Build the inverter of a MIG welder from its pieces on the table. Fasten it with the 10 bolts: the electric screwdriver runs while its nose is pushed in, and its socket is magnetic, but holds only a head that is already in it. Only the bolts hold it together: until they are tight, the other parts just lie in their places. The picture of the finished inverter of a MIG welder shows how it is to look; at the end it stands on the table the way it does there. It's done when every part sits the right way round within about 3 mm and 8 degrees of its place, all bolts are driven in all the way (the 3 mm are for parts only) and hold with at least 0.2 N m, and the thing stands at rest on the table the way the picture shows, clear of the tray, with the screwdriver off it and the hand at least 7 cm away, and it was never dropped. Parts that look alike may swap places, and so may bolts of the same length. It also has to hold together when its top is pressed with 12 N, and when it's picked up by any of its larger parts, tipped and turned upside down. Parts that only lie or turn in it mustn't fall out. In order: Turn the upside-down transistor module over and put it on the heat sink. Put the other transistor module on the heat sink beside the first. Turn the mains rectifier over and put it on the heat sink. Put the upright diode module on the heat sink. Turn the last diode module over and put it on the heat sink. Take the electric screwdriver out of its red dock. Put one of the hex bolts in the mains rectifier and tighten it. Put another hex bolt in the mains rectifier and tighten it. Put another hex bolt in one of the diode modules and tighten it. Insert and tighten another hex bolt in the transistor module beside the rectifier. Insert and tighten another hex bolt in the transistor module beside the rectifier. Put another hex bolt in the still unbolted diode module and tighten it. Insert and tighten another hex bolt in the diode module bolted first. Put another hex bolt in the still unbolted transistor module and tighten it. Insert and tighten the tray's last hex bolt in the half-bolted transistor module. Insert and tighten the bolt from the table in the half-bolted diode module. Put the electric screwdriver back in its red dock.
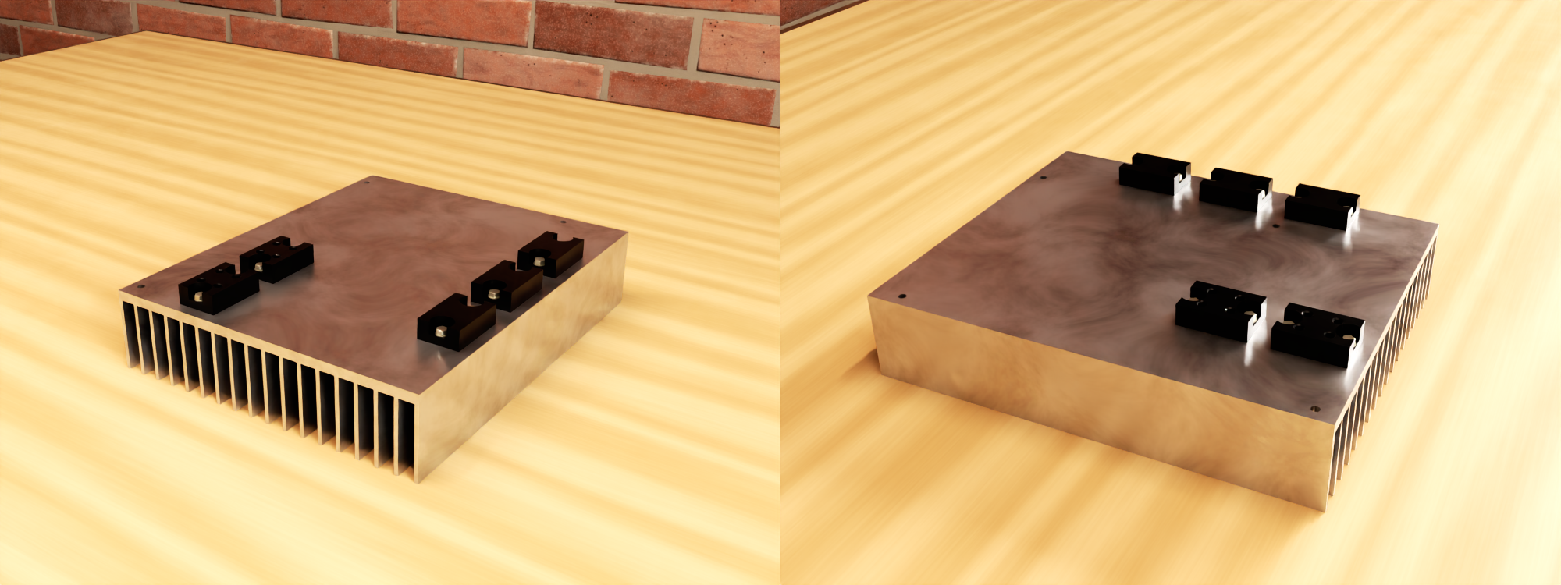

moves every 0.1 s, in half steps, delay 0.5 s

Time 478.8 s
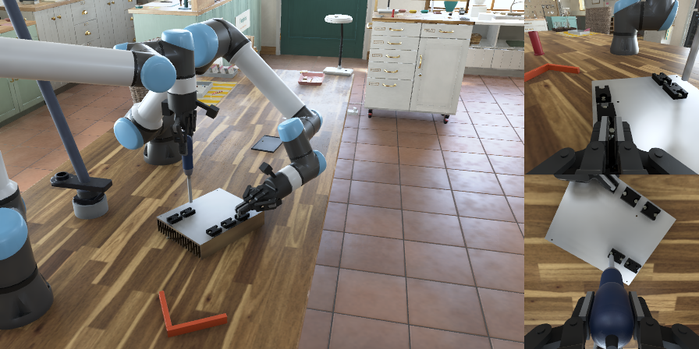C527 R449632548500600499476499403034 L485676539421522442441501581006

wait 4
L500504498
hold
hold
L500504500
L500504502
hold
L498504502
L498504500
hold
hold
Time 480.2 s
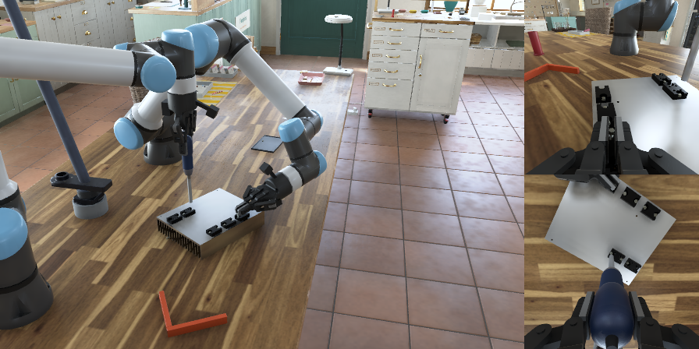C527 R449632548500600499476499403034 L485676539421522442441500581006

L500506500
hold
hold
hold
hold
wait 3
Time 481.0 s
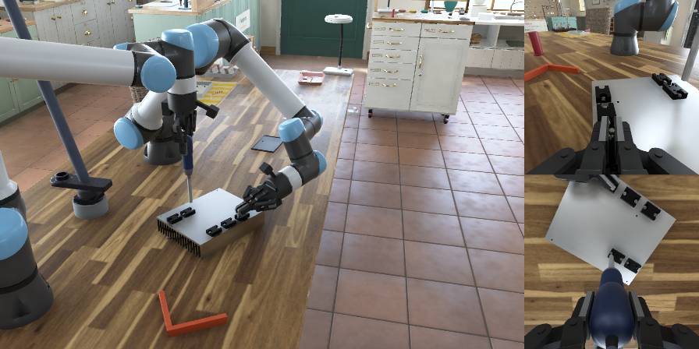C527 R449632548500600499476499403034 L485676539421521442441500581006

L498506498
hold
L500506498
L502506498
L502504500
hold
L500500502
L498498502
hold
L498500502
L498500500
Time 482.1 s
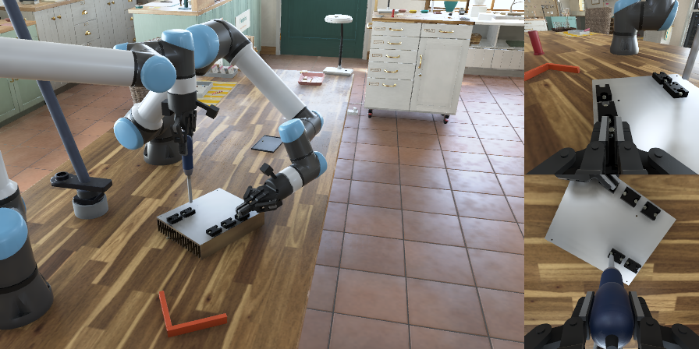C527 R449632548500600499476499403034 L485676539421522442441500581005

L498500498
hold
L500500500
hold
hold
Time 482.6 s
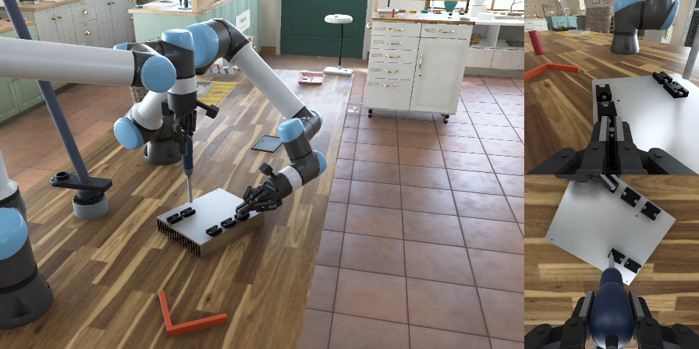C527 R449632548500600499476499403034 L485676539422522442441501581005

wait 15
R502496498 L500500500500500500504
R509492498
R522492493
R544492487
R564494480 L503498503
R584498474 L507494506
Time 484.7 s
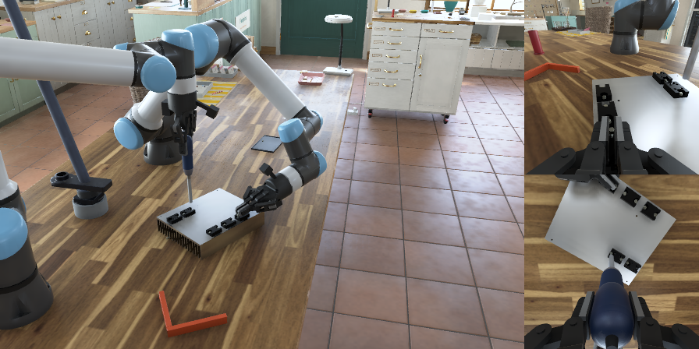C527 R449632548500600499476499403034 L485676538421522442441500581005

R594502472 L513488517502500500500
R596504473 L517486535508500500500
R586506474 L518488555516496500500
R566508478 L516492573525494499500
R545508483 L511496589531492499500
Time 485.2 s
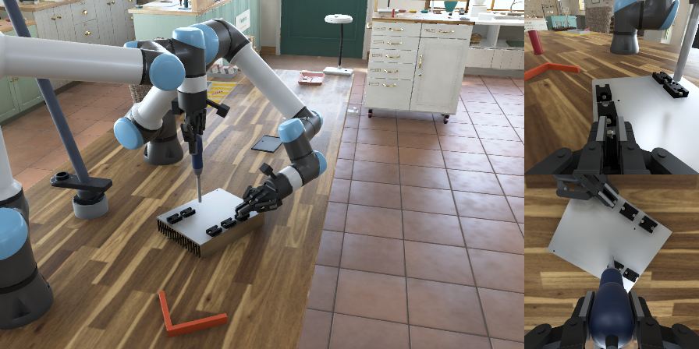C527 R458631545499600499476499403034 L485676539421522442441500581010

R523510491 L504502599537490498500
R507508497 L500504600539490499500
R500504500500500498500 L498504600539488499500
L499504602540486497500
L503502605540484495500
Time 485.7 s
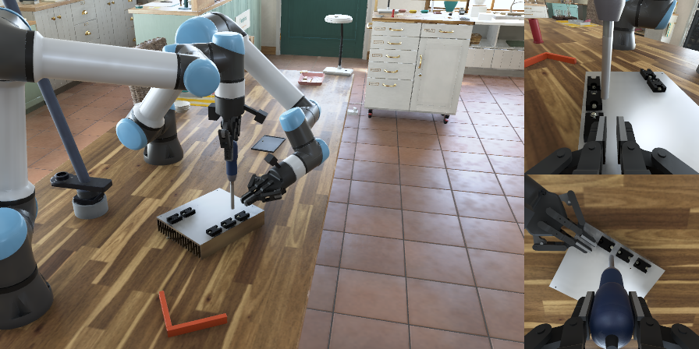C527 R481632538499600499476499403034 L489673550423529443439491579010

L503502605540484495500
L501504605540482497500
L499506604538480496500
L501504605536480494500
L505504606537480492500
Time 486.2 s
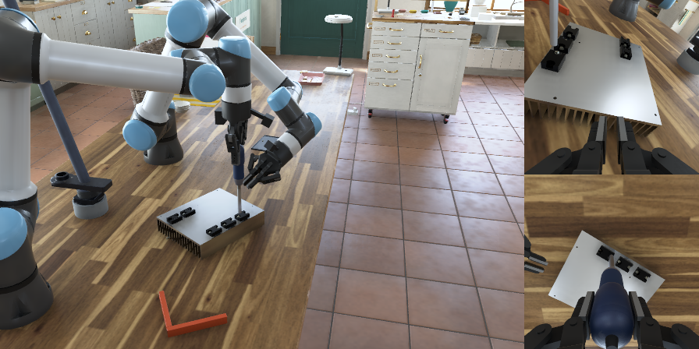C527 R484634537500600500476500403034 L490674578430549448430467563010

L505506606536478494500
L503506605536476494500
L501506607535476491500
L502504607533474491500
L503504605531474491500
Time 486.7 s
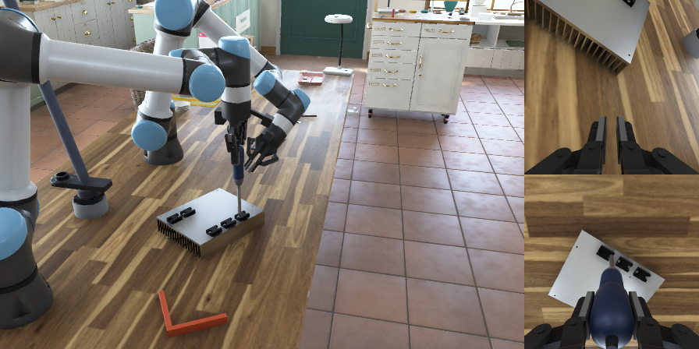C527 R484634537500600500476500403034 L491675607442568455419452534010

L505504606531474491500
L506506608531472489500
L507506606529470488500
L507504606527470488500
L507504606526470485500
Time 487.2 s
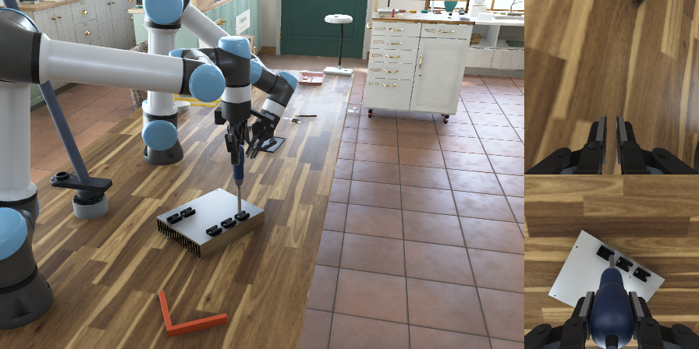C527 R484634537500600500476500403034 L492677636456583466412453498010

L507504606526468485500
L506502608524468485500
L506500608522468484500
L507500606520468482500
L504506593518472484500
